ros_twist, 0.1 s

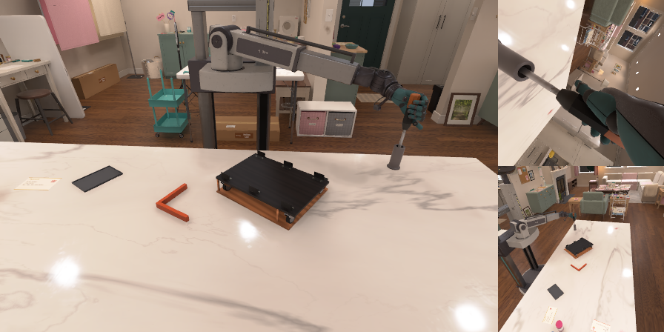R 487 706 219, 93 -23 -27, 22 97 -9, 0, tips 65 96 79, 21 44 87, 5 35 80, -11 31 76, -28 39 72. Base. Camera 1414 216 573, -85 -7 -52, -8 100 -1

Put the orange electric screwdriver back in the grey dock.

twist: {linear: {x: 0.000, y: -0.003, z: -0.080}, angular: {x: 0.00, y: 0.00, z: 0.00}}
gripper: {position: 0.000}
thumb: {thumb_x: 0.000, thumb_y: 0.000, thumb_z: 0.000}
index: {index_x: 0.000, index_y: 0.000, index_z: 0.000}
middle: {middle_x: 0.000, middle_y: 0.000, middle_z: 0.000}
ring: {ring_x: 0.000, ring_y: 0.000, ring_z: 0.000}
little: {little_x: 0.000, little_y: 0.000, little_z: 0.000}
cmd_vel: {linear: {x: 0.000, y: 0.000}, angular: {z: 0.00}}
